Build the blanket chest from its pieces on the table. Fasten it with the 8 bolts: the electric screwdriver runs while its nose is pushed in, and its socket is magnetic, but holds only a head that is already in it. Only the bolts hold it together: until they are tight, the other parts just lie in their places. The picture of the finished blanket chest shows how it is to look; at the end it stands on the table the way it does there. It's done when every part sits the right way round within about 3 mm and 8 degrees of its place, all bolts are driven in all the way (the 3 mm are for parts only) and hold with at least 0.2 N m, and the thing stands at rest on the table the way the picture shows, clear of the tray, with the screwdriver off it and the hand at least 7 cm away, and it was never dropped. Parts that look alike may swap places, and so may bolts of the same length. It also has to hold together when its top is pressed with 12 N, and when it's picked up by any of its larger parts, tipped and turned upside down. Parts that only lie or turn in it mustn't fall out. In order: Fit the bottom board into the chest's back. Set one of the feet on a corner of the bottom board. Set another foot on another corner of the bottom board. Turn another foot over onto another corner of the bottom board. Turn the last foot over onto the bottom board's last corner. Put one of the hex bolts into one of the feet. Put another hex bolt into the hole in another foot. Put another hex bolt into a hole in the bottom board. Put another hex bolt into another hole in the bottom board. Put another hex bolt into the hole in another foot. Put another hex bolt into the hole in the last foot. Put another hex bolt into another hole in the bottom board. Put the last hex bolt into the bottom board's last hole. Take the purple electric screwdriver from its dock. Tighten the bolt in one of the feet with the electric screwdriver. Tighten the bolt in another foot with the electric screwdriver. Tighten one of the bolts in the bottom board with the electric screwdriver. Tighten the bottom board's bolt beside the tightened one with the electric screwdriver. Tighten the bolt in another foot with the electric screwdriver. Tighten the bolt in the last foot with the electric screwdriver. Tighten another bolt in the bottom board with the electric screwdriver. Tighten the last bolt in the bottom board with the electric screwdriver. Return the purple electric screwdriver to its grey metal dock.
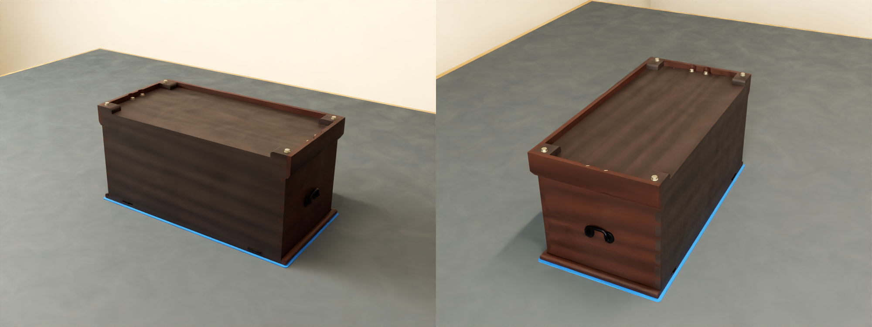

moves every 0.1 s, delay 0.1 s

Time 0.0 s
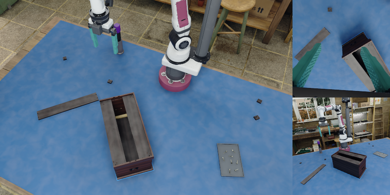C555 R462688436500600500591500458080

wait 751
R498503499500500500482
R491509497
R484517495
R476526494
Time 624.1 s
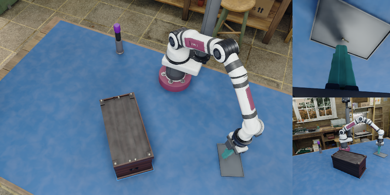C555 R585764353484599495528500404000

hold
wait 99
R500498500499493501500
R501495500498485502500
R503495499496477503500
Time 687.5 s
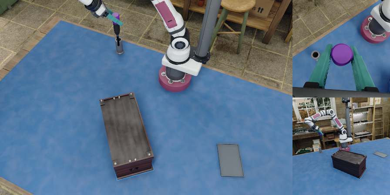C555 R473695483560578520530501405035

R508491448500530499500
R509492446499530500500
R510493446499530500500
R510494446499530500500
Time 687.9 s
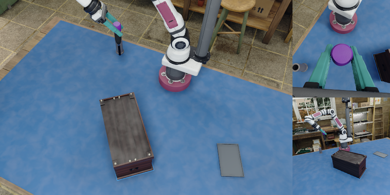C555 R477691461563577493488501401035

R509494447499529500500
R509494450499528500500
R509494452499528500500
R509494454500528500500
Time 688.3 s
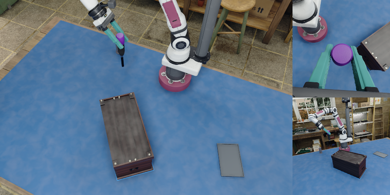C555 R481689440555577468450501414035

R509496455500528500500
R509498455499528500500
R509499457499527500500
R507501460499524500500
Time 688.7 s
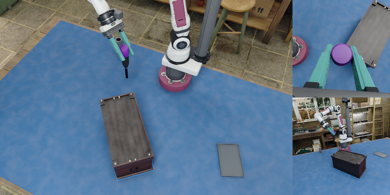C555 R486688421539578450421501439034

R506503465499519500500
R505505472499513500500
R503507481500508500500
R501509490
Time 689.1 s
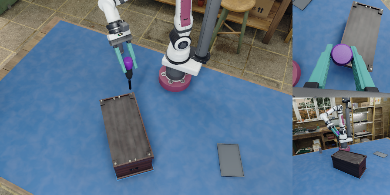C555 R488691409528577443410500456035

R500507497
R500503500
R500500500
hold
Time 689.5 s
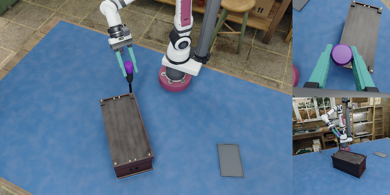C555 R488693408528577443410501457035

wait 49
R500500498
R501502496
hold
R500502500
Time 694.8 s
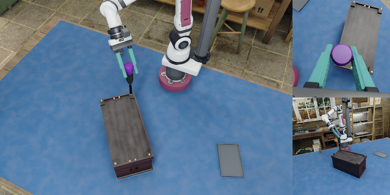C555 R488694407528577443410501457035

R500502501
R500502500
R500502500
R500502501
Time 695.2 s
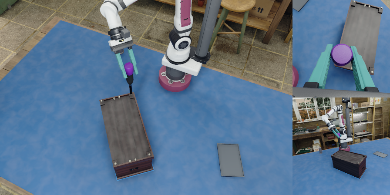C555 R488694407528577443410501457035

R500502501
hold
hold
hold
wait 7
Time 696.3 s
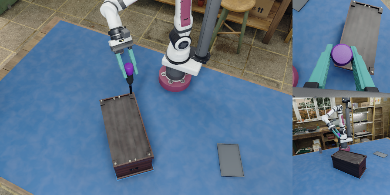C555 R488694407528577443410500457035

hold
hold
hold
hold
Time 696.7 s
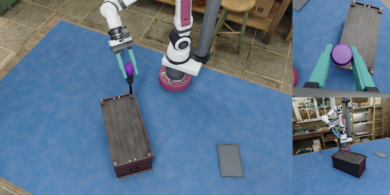C555 R488694407528577443410500457035

hold
hold
hold
hold
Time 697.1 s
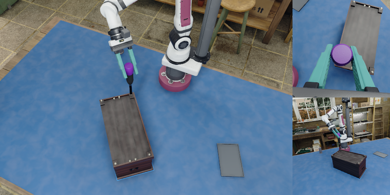C555 R488694407528577443410500457035

hold
hold
hold
hold
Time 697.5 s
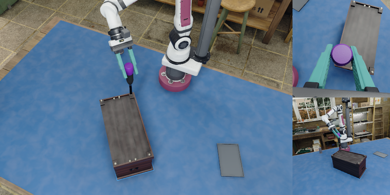C555 R488694407528577443410500457035

hold
hold
hold
hold
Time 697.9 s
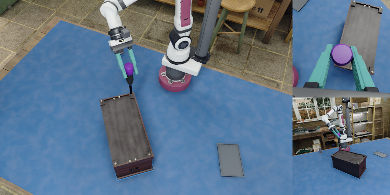C555 R488694407528577443410501457035

hold
hold
hold
hold
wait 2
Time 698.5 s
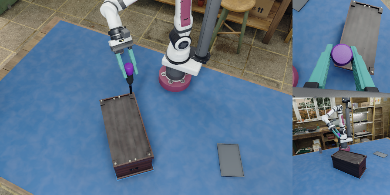C555 R488694407528577443410501457035

hold
hold
hold
hold
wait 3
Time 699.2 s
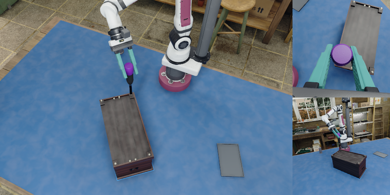C555 R488694407528577443410501457035

hold
hold
hold
hold
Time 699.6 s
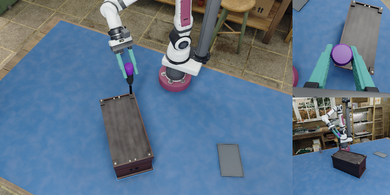C555 R488694407528577443410500457035

hold
hold
hold
hold
hold
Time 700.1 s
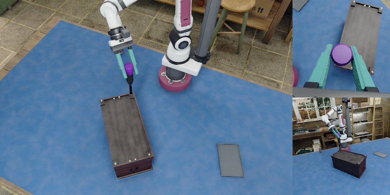C555 R488694407528577443410501457035

hold
hold
hold
hold
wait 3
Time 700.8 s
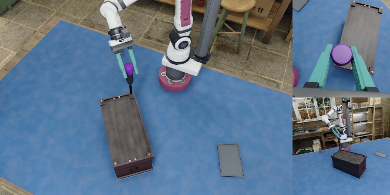C555 R488694407528577443410501457035

hold
R500502500
R500503501
R500504501
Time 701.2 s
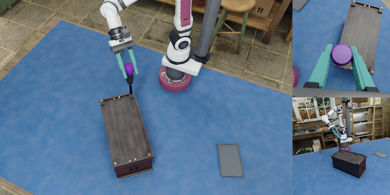C555 R488695407528577443410500457035

R500504501
hold
R500503501
R500503500500500500500
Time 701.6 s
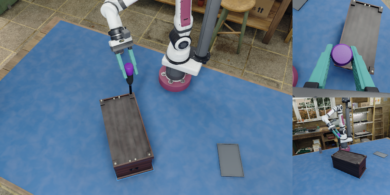C555 R488695407528577442410500457035

hold
hold
hold
hold
